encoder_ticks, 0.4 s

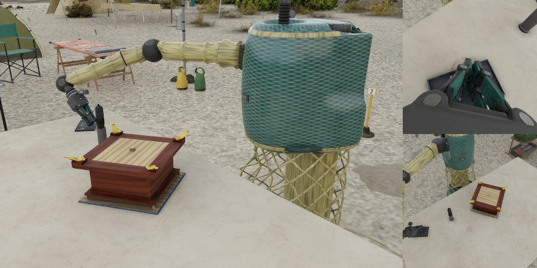R joints 93 45 55 44 -38 -102 -141, 804 -536 33, -46 48 -74, 73 69 0, 6. Torso joints 572. Base. Camera 788 1321 661, -27 -89 -37, -96 30 -1
3105,2557,2677,2550,1620,882,441,6,572,0,0,2048

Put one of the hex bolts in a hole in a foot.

3109,2560,2676,2558,1620,884,445,0,572,0,0,2048
